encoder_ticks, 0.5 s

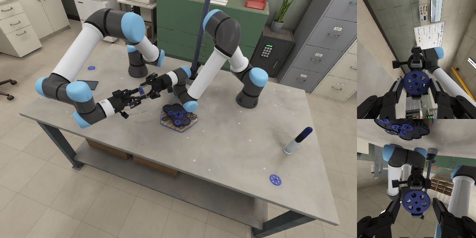R joints 1 45 66 20 59 -10, 515 -159 228, -87 50 0, -49 -85 -17, 66. L joints 48 43 110 242 108 80, 485 -142 229, 87 -50 -1, -8 -15 98, 55. Camera 1088 195 796, -65 -16 -75, -32 95 7
2055,2556,2797,2281,2724,1934,66,2595,2533,3294,4805,3278,2958,55

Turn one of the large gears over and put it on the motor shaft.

2040,2590,2734,2253,2740,1935,60,2599,2515,3328,4808,3283,2949,48
